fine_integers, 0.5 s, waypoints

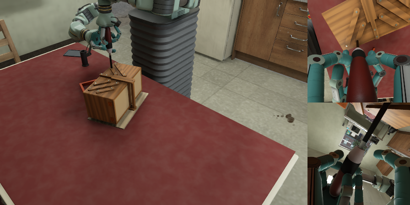R 485 50 299, -14 99 -10, -99 -14 0, 70, tips 0 -43 147, 37 21 147, -37 21 147. L 497 54 317, 5 2 -100, 88 47 5, 26, tips 0 23 132, 20 -10 132, -17 -8 132. Base. Camera 1199 1000 835, -58 -54 -61, -67 74 -1
48471,4994,29855,-13932,12039,12563,6958,0,-4302,14663,3705,2140,14701,-3679,2140,14680,49716,5401,31657,15938,26660,608,2633,0,2255,13177,1966,-1030,13237,-1684,-822,13162,0,0,0

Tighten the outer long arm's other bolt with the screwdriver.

48809,2740,30769,-13932,12041,12563,6940,0,-4263,14659,3639,2146,14704,-3692,2185,14613,49721,5383,32227,15961,26680,593,1116,0,854,12176,-131,374,11437,124,-531,12058,-1,6,-2
